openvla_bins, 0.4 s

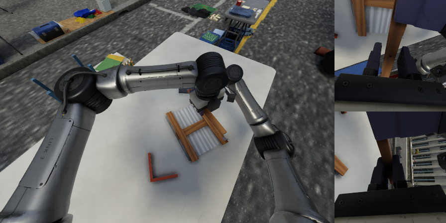R 115 -69 470, -88 48 -3, -22 -46 -86, 12. L 142 -13 422, 22 46 86, 88 -47 3, 32. Base. Head 0 62. Camera 640, 0 -47 -88

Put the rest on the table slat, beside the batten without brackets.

128 128 128 128 128 128 1 128 128 129 128 128 128 0 128 128 128 128 128
